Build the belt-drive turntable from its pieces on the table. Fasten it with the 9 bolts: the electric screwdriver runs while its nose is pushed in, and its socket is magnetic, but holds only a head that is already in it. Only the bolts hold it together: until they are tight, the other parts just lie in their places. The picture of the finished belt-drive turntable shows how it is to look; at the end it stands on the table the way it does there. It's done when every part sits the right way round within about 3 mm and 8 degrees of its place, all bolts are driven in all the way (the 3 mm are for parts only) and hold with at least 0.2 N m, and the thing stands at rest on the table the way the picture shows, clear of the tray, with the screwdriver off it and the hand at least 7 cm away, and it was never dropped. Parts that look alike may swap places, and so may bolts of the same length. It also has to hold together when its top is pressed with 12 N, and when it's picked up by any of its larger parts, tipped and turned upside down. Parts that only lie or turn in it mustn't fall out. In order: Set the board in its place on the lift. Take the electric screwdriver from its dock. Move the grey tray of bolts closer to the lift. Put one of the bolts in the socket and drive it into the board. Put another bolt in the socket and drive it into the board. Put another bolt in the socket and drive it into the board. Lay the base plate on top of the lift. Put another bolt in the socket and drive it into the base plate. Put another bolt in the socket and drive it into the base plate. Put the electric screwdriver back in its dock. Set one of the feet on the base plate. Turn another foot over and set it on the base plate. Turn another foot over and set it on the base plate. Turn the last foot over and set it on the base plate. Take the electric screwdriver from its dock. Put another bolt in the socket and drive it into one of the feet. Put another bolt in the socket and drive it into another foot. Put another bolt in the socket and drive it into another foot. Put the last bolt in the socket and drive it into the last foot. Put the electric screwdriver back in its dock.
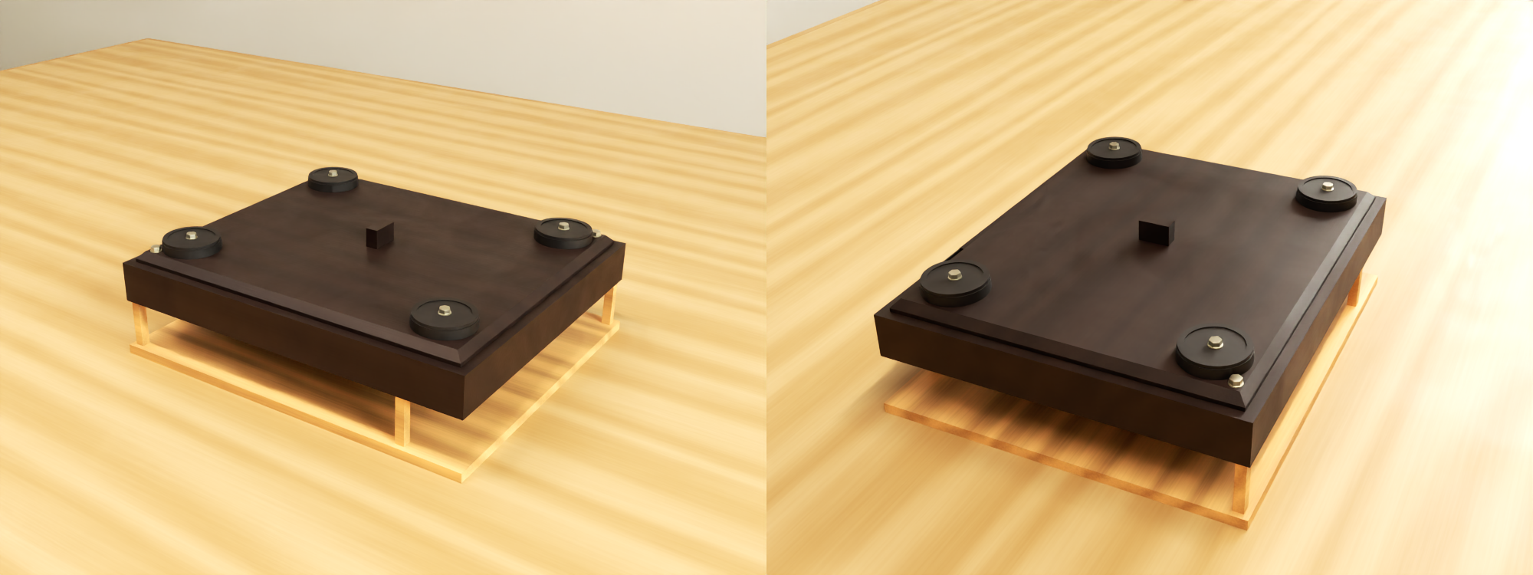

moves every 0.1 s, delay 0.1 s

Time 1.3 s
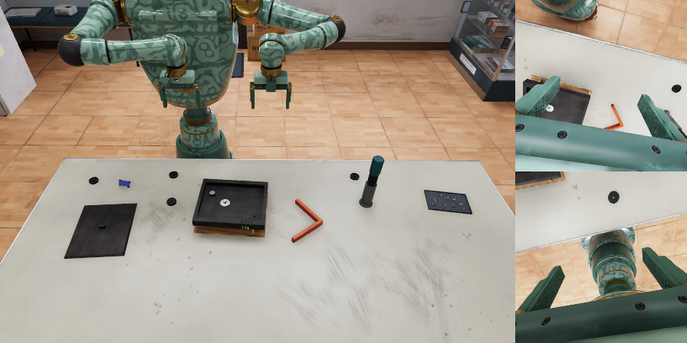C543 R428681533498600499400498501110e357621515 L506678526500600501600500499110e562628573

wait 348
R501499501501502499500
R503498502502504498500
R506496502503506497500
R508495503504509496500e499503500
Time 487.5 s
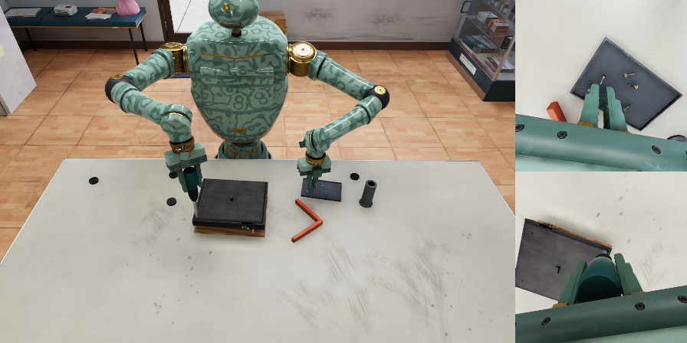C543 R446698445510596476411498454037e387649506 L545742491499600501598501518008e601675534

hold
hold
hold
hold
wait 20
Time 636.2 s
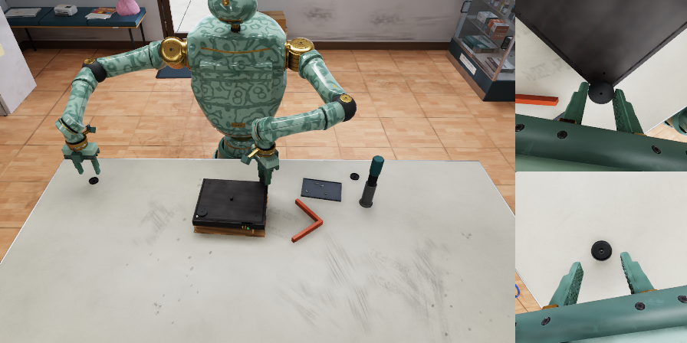C543 R336737504501600501600499498053e339668576 L500726483499600499452500588035e567671514

L488507493
L495507497
L499504500
Le499505500
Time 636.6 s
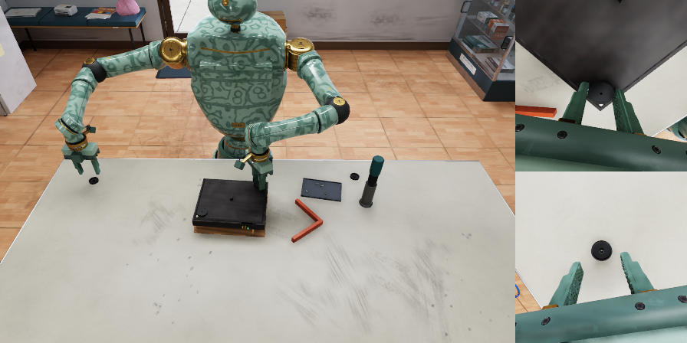C543 R336737504501600501600499498053e339668576 L496729480499600499452501588035e561673512

hold
hold
L500499500
hold
hold
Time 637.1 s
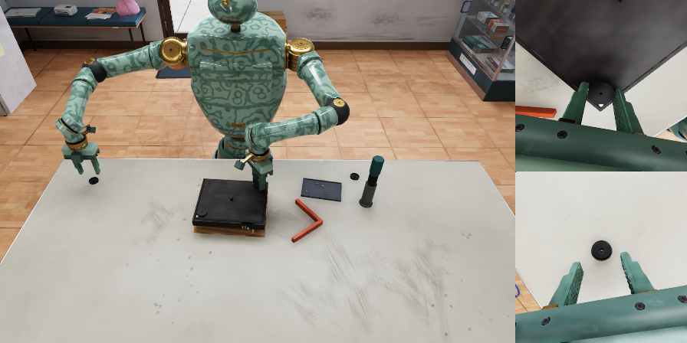C543 R336737504501600501600499498053e339668576 L496729480499600499452501588035e561674512

L500500501
L501502501
L501503501
L501503501
L501503501
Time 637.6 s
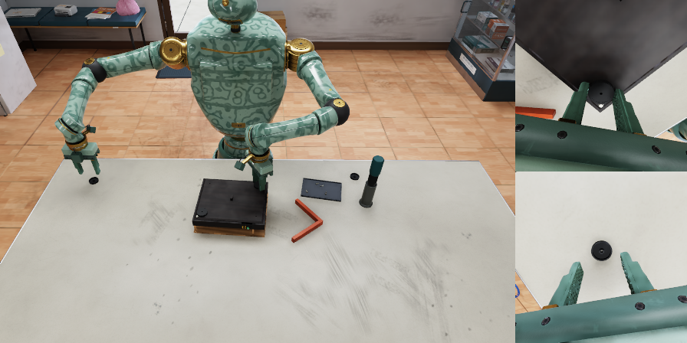C543 R336737504501600501600499498053e339668576 L496730480499600499452501588035e562675512

L500499500
L500499501
L500499501
hold
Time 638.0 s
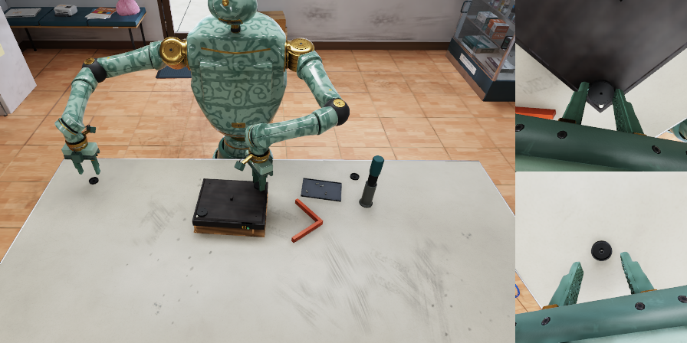C543 R336737504501600501600499498053e339668576 L496730480499600499452501588035e562675512

hold
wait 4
L500500500500500500514
L500500501500500500510
hold
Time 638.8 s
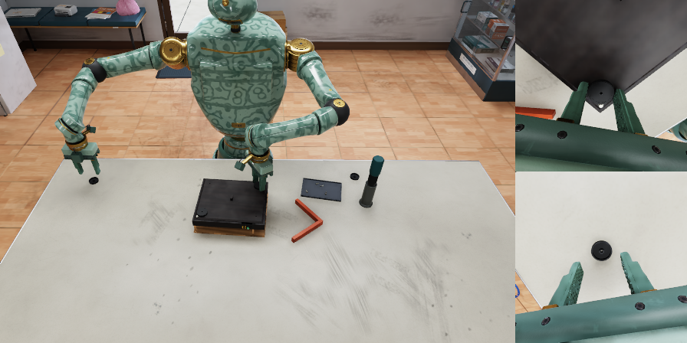C543 R336737504501600501600499498053e339668576 L496730480499600499452501588049e562675512

hold
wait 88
R500498500 L500498500
R500493500 L500494500
R500490501 L501488501
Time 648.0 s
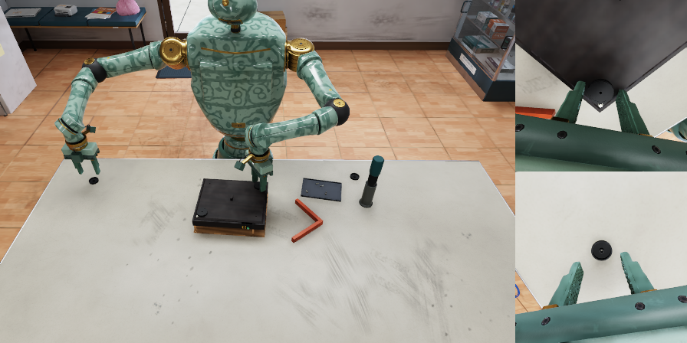C543 R336736504501600501600499498053e339668576 L496730480499600499452501588045e562675512

R500493501 L503481503
R500499501 L505476508500500500503
R500506501 L512477520
R500509501 L518481531500500500495
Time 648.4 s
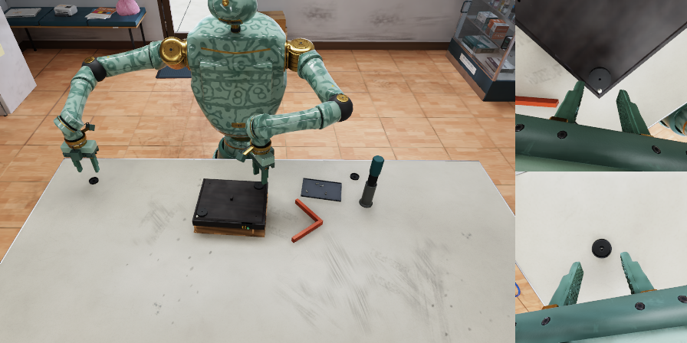C543 R336735504501600501600499498053e338667576 L498722483499600499452501588048e564670512

R500505501 L522483536
L522486535
L520489530
L516492524
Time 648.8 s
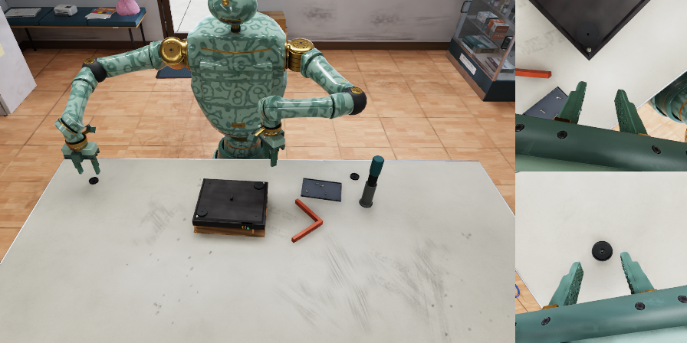C543 R336737504501600501600499498053e339668576 L507715498499600498452501588041e576667517

L510495516
L506497509
hold
hold
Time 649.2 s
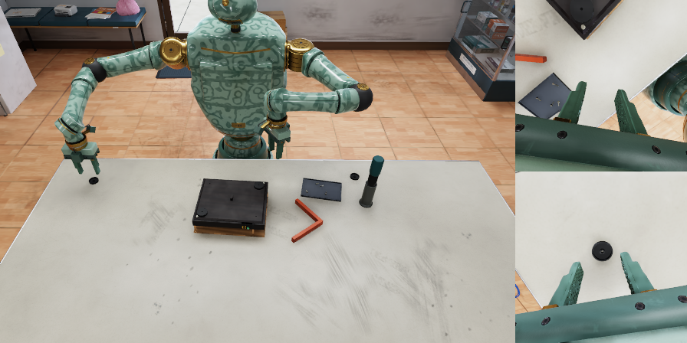C543 R336737504501600501600499498053e339668576 L511713503499600499452501588041e581666521

hold
hold
hold
hold
hold
hold
L500499501
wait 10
R500500500500500500503
R500502500
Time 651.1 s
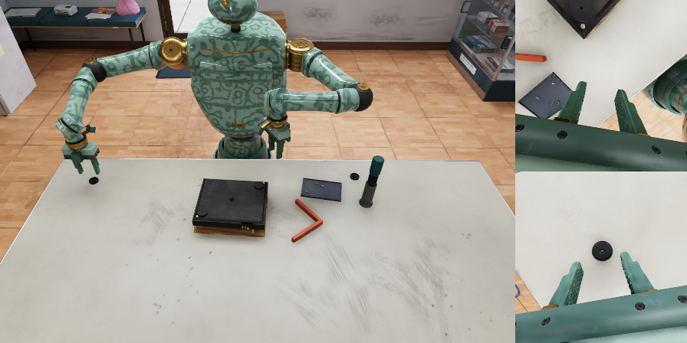C543 R336737504501600501600499498053e339668576 L511713503499600499452501588041e581666521

R501505500500500500493
R501510500
R501516501
R501517501
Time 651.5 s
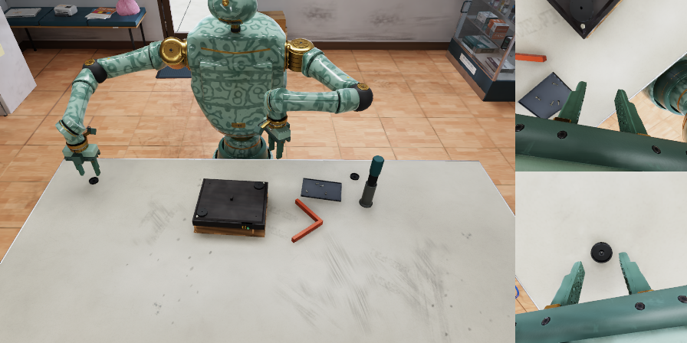C543 R336740504501600501600499498049e339669576 L511713503499600499452501588041e581666521

R500515501
R500512501
R500509501500500500503
R500506501
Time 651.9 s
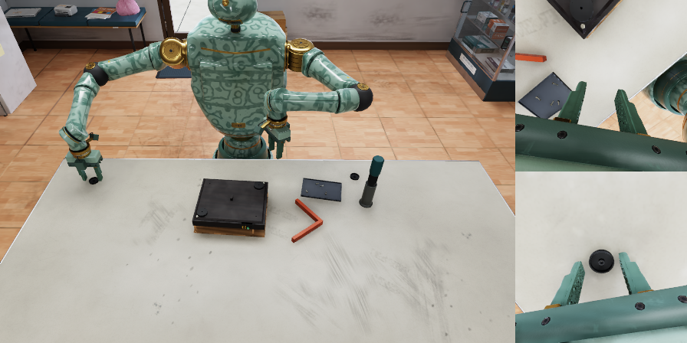C543 R336746505501600501600499498049e339672575 L511713503499600499452501588041e581666521

R500502501500500500494
hold
R500499500
hold
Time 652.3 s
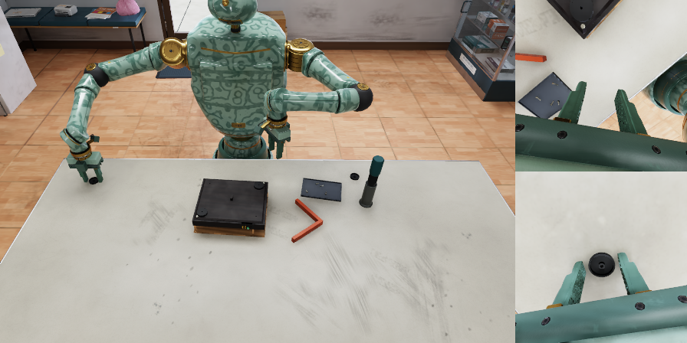C543 R336748505501600501600499498046e340673575 L511713503499600499452501588041e581666521

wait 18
R500500500500500500493
hold
R501499501500500500493
R501499501
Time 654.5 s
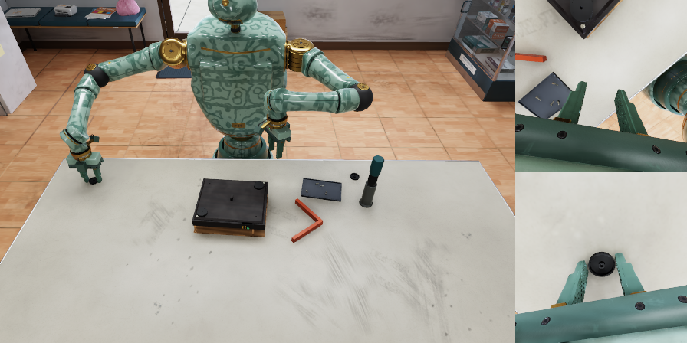C543 R336748504501600501600499498035e340673574 L511713503499600499452501588041e581666521

R500500501500500500493
hold
R500499500
R500499500499500500504
hold
R500499500500500500500
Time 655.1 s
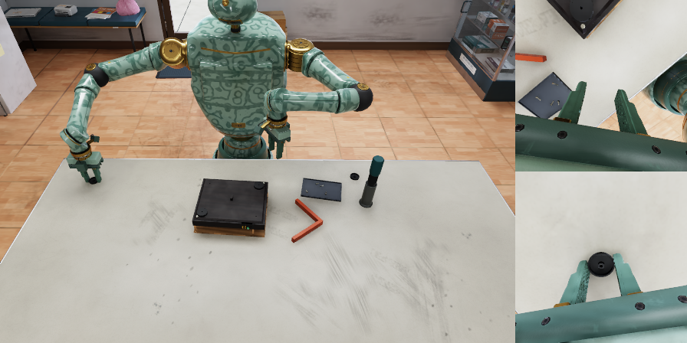C543 R336748505501600501600499498035e340673575 L511713503499600499452501588041e581666521

R500499500
hold
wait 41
R500496501 L499498499500501502500
R501491501 L497496497500503507500
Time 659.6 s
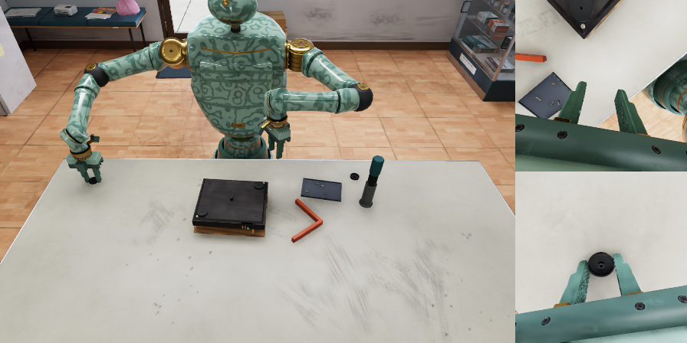C543 R336748505501600501600499498035e340673575 L511713503499600499452501588041e581666521

R504482500500500499500 L492493494500505514500
R509472500500500497500 L488489491499507522505
R522470498500500493500 L486485489498509528500
R539475496500500488500 L485482487497509531500e517525523
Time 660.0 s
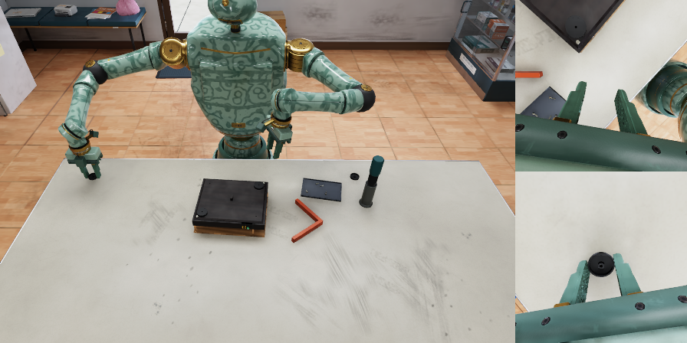C543 R338741504503600500600497498035e339669576 L508710501479598499459492591044e586669525

R550479494500500484500 L484480486496509532500
R553481492500500482500 L485480486495509533500
R554481492500500482500 L486479486493508533500
R555481491500500482500 L487478486492507533500
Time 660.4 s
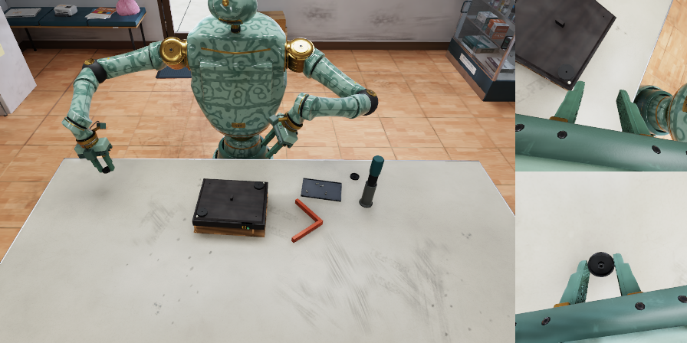C543 R357731502524597500597476498035e339669575 L501702495437578501479482596046e592679534

R554480491500500482500 L487477486492506533505
R553479491500500482500 L487476486491505533503
R553479493499500482500 L487475486491504533500
R553480493499500482500e505507488 L485474486490503534500
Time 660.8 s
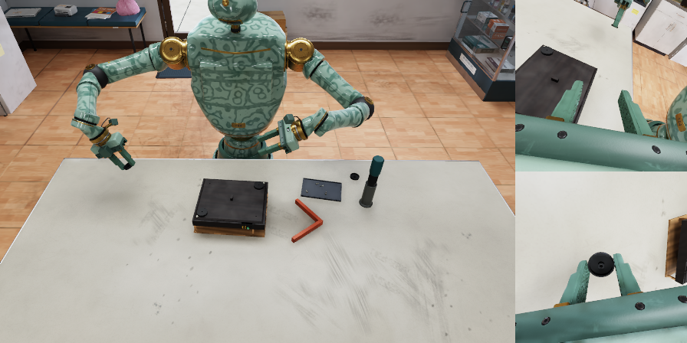C543 R380723498548588500588452498035e341673570 L496692489408540501496488599049e591691540

R553480493500500483500 L479479490492501528500
R552480492500500483500 L471487494495500518500
R551480492499500482500 L472494498497500509500
R551479492499500482500 L479498500
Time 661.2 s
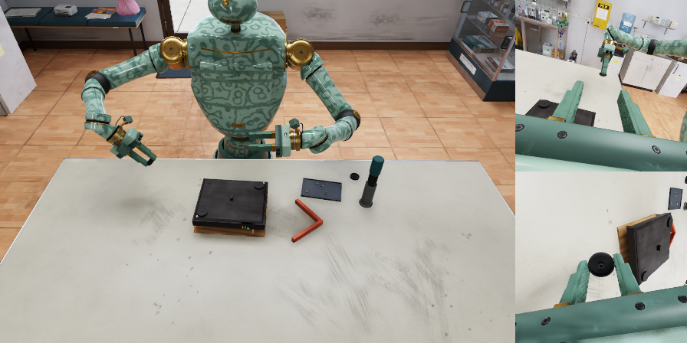C543 R403714494568573499573432498035e343677564 L487684484400502502502499600049e580704540

R551478493499500483500 L489499501
R551478492500500483500
R552479492500500482500e517519482
R552478492499501482500
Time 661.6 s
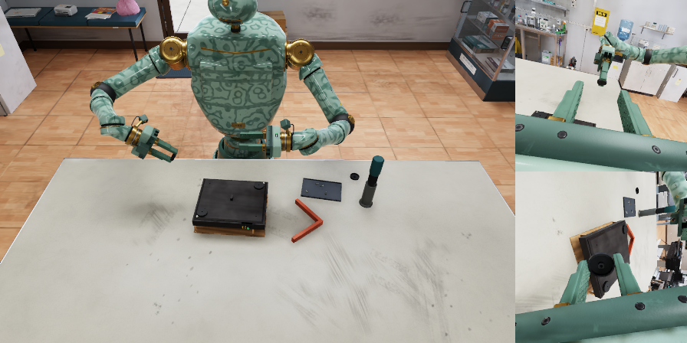C543 R426705491585553499553415499035e349685557 L481683484400499502502500600049e576706538

R551477493499501482500
R550477494499501483500
R549477494500501483500
R549478494500500483500e529522484
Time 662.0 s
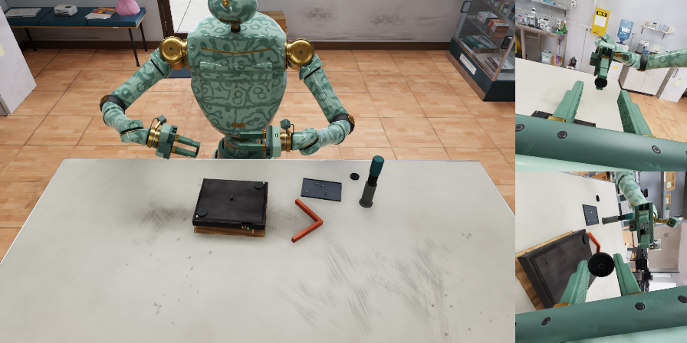C543 R448695487595530498530405500035e358694549 L481683484400500502502500600049e576706538

R545480494499500483500
R541481494499501485500
R532485495500501489500
R520490497500501493500
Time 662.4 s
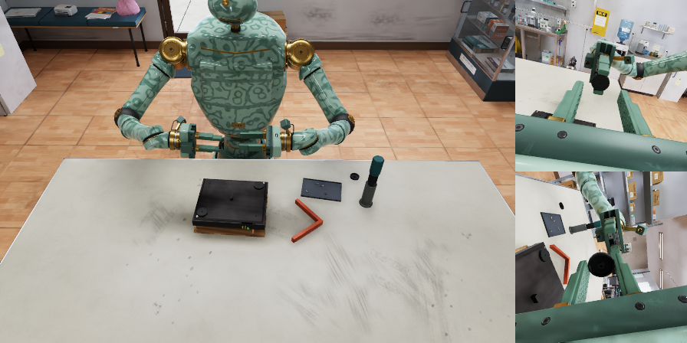C543 R468686484600506499506400500035e372703542 L481683484400500502502500600049e576706538

R510495499500501496500
hold
hold
R500500500
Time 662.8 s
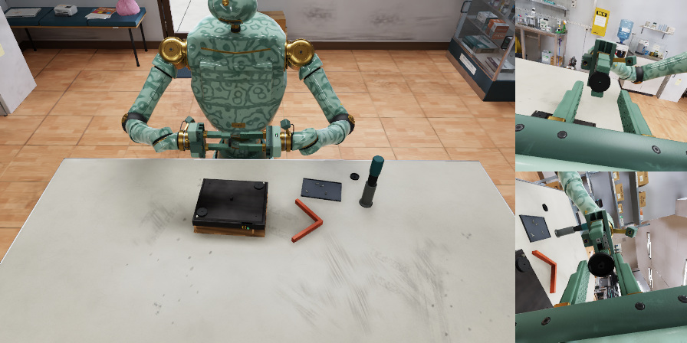C543 R473684483600499498499400500035e377705540 L481683484400499502502500600049e576706538

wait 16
L498500500
L494500500
L489499500500501501503
L484499499
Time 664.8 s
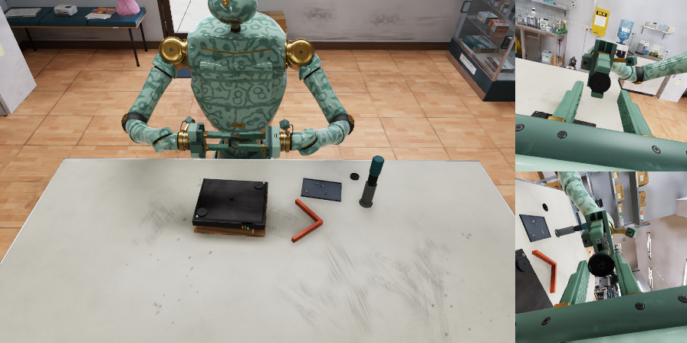C543 R474684483600499498499400500035e377705540 L480683484400499502502500600049e576706538

L483500499500500500495
L487500500
L492499501
hold
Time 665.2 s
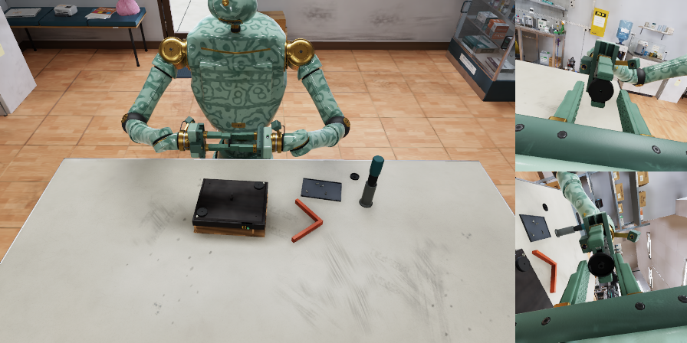C543 R473684483600499498499400500035e377705540 L473683483400499502502500600047e571707535

hold
hold
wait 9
L500500500500500500493
hold
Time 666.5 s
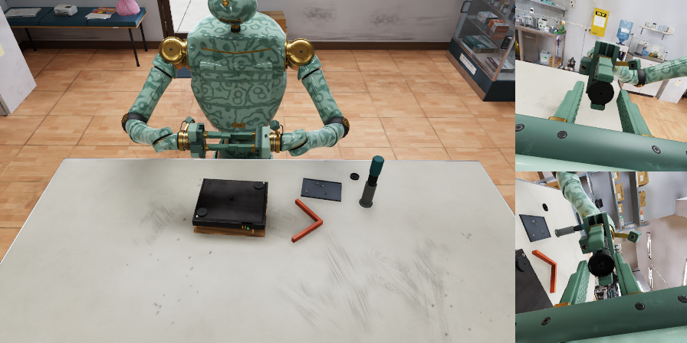C543 R473684483600499498499400500035e377705540 L473683483400499502502500600047e571707535

L500499501500500500493
hold
L500499501500500500493
hold
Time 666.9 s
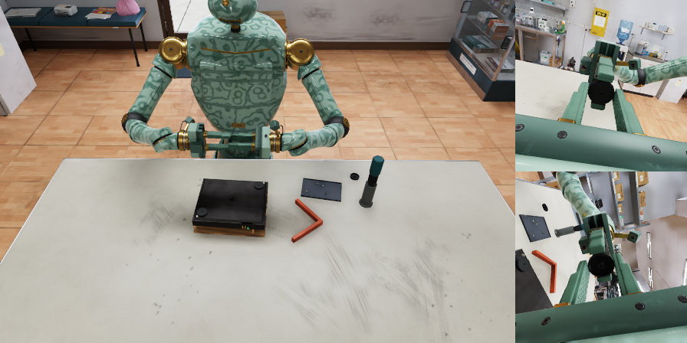C543 R473684483600499498499400500035e377705540 L473683483400499502502499600035e571707535

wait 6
R500500501499500500515
R500500501499500500511
hold
hold
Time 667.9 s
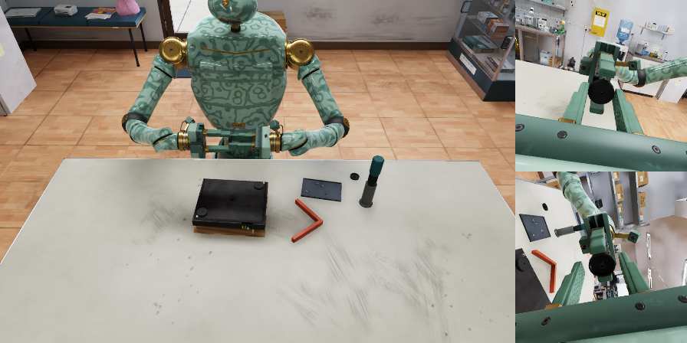C543 R473684483600499498499400501046e377706540 L473683483400499502502499600035e571707535

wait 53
R498499500 L502500500
R493499501 L508500500
R484501502500500501500e487494505 L510503501499500496500
R474503503500500505500 L506511501498501486500
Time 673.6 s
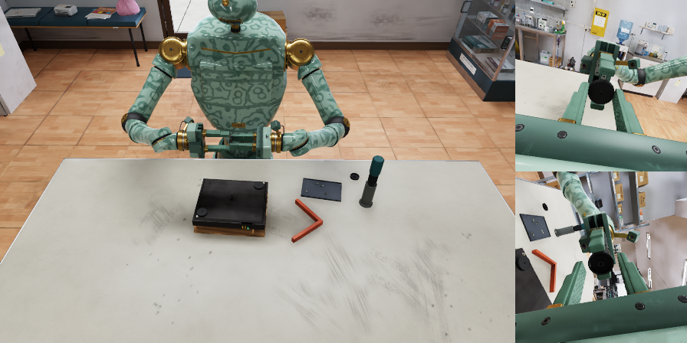C543 R472684483600499498499400501046e376705541 L474684483400499502502499600035e572707535

R467508504500500512500 L498519501497501477500
R462516505501500522500 L490525500496501470500
R461521507501499529503 L486527500496501467500
R458524507500499532500 L485526499496501466500
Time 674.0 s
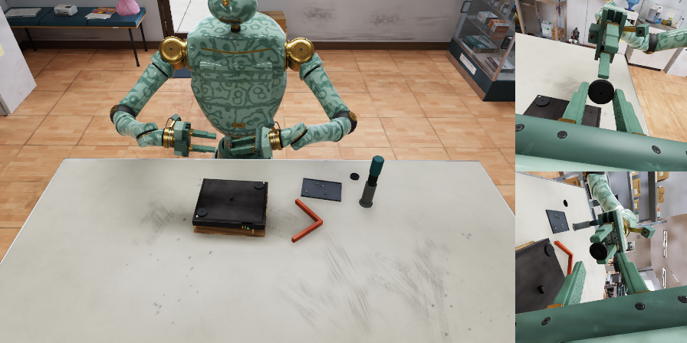C543 R459688485598517498517402500046e364697544 L473691483404529503504503600035e576696529

R457524507500500533495 L486526499496502466500
R456524506501500533500 L487525500496502467500e470465470
R455523506501500533500 L488524500496502467500
R454521507501499534500 L488524500496503466500
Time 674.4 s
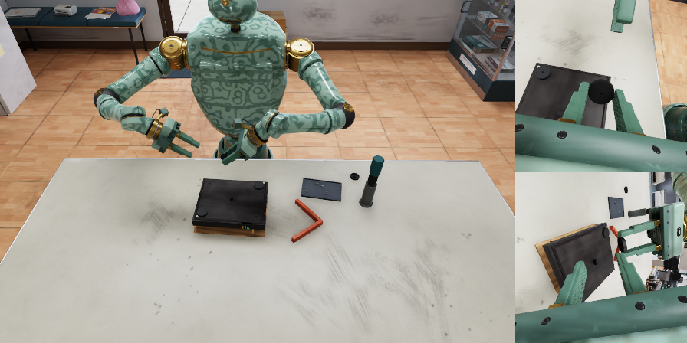C543 R440698488579561498561421499043e354682546 L467703483430571502509506599035e566680516

R454519508501499534500 L488523500497503466500
R455519508501500533500 L488522500498503467500
R455519507501500533497 L490522500498503470500
R457517507501499531500 L492526500498503476500
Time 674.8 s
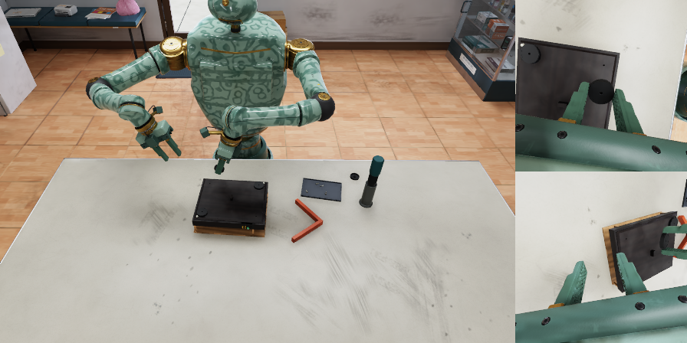C543 R420707491541591500591459497043e351672545 L462714483473596501516503599035e544664506

R465513506500499525500 L495525501499502484500
R477508504500499517500 L498519501499501493500
R487504502501500510500 L499511501
R496501501500500505500 L500505501
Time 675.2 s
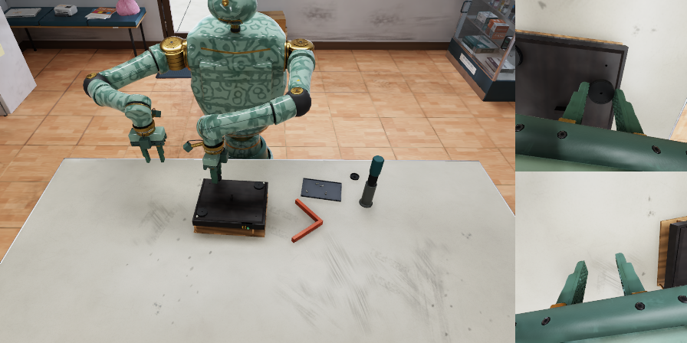C543 R404713494506600500600494498040e351668545 L459724483499600499520501598035e527661506

R500500501
hold
hold
hold
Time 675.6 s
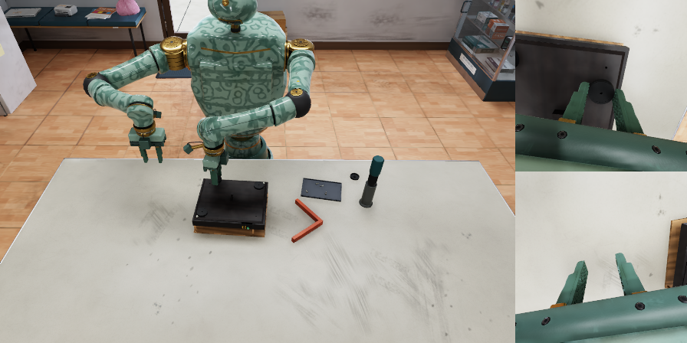C543 R403714494501600501600499498040e351667544 L459725483499600499520501598035e527662506

hold
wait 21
L496501501
L491503502
L486505503
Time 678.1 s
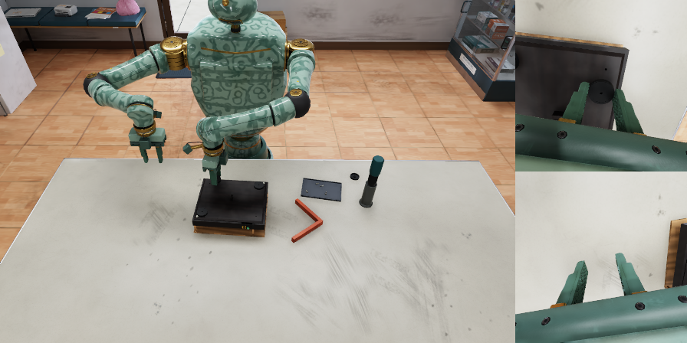C543 R403714494501600501600499498040e351667544 L458726483499600499520501598035e527662506

L483507504
L488508503
L495507502
hold
